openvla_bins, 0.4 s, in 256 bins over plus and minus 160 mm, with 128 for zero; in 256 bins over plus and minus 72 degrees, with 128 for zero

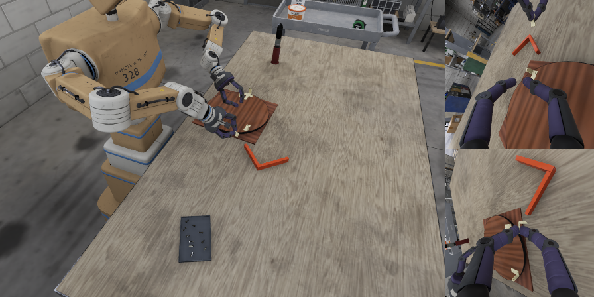R 39 -67 1063, 58 29 76, -51 86 6, 0, tips 0 -7 145, 0 5 146. L 65 -193 1189, 52 82 -23, -72 57 39, 10, tips 0 14 146, 0 -13 146. Base. Camera 824, 1 -70 -71

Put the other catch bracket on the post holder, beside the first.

158 104 135 147 136 128 1 128 128 128 128 128 128 121 168 83 113 131 105 21 128 128 128 128 128 128 128 128 128
